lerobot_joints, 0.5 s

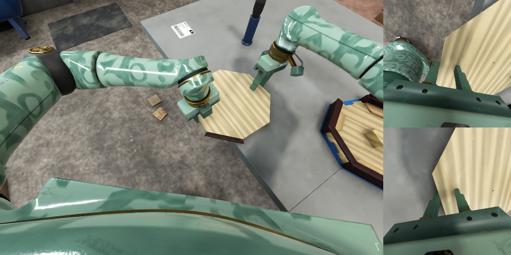R joints 86 27 -84 62 119 -99 25, 599 -182 21, -12 14 -98, -63 76 19, 36. L joints 80 21 -90 108 -148 97 98, 441 9 21, 12 -14 -98, 63 -76 18, 36. Torso joints 238. Base. Camera 171 8 490, 43 6 -90, 14 -99 0
{"right_j1.pos": 85.6, "right_j2.pos": 26.6, "right_j3.pos": -84.2, "right_j4.pos": 62.3, "right_j5.pos": 118.9, "right_j6.pos": -99.4, "right_j7.pos": 25.2, "right_grip.pos": 33, "left_j1.pos": 79.7, "left_j2.pos": 20.8, "left_j3.pos": -89.5, "left_j4.pos": 108.1, "left_j5.pos": -148.4, "left_j6.pos": 97.0, "left_j7.pos": 98.1, "left_grip.pos": 33, "t1.pos": 238.5, "forward.pos": 0.0, "left.pos": 0.0, "turn_left.pos": 0.0}

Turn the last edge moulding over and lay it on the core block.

{"right_j1.pos": 90.4, "right_j2.pos": 28.4, "right_j3.pos": -83.8, "right_j4.pos": 66.7, "right_j5.pos": 125.3, "right_j6.pos": -105.0, "right_j7.pos": 30.6, "right_grip.pos": 31, "left_j1.pos": 85.4, "left_j2.pos": 21.0, "left_j3.pos": -86.8, "left_j4.pos": 111.4, "left_j5.pos": -144.6, "left_j6.pos": 101.1, "left_j7.pos": 98.2, "left_grip.pos": 31, "t1.pos": 238.5, "forward.pos": 0.3, "left.pos": -0.1, "turn_left.pos": 0.0}
